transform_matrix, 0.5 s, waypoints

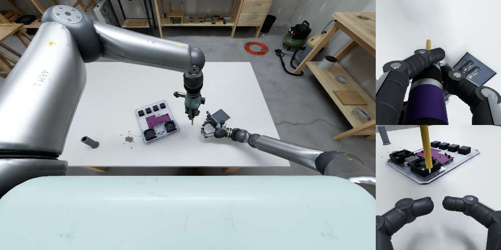R 495 -89 74, 34 93 -15, 94 -34 0, 9, tips 0 -15 129, 23 101 131, 0 12 131, -23 103 129. L 516 -35 201, 5 -5 -100, 93 -37 7, 24, tips 0 9 144, 23 -2 147, 0 -33 146, -23 10 140. Base. Head 0 60. Camera 122 -3 751, 50 0 -87, 0 -100 0
right matrix: 0.051 0.939 0.341 0.495 0.146 -0.344 0.927 -0.089 0.988 0.002 -0.154 0.074; gripper: 0.009; thumb: 0.000 -0.015 0.129; index: 0.023 0.101 0.131; middle: 0.000 0.012 0.131; ring: -0.023 0.103 0.129
left matrix: 0.376 0.925 0.051 0.516 0.926 -0.374 -0.054 -0.035 -0.030 0.067 -0.997 0.201; gripper: 0.024; thumb: 0.000 0.009 0.144; index: 0.023 -0.002 0.147; middle: 0.000 -0.033 0.146; ring: -0.023 0.010 0.140
base: 0.000 0.000 0.000
head: -0.002 1.049

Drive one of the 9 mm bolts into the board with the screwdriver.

right matrix: 0.043 0.984 0.173 0.477 0.688 -0.155 0.709 -0.138 0.725 0.089 -0.683 0.086; thumb: 0.000 -0.014 0.129; index: 0.023 0.103 0.128
left matrix: 0.156 0.986 0.058 0.523 0.987 -0.154 -0.041 0.077 -0.032 0.063 -0.998 0.184; gripper: 0.009; thumb: 0.000 -0.009 0.135; index: 0.023 -0.001 0.146; middle: 0.000 -0.006 0.138; ring: -0.023 0.011 0.140
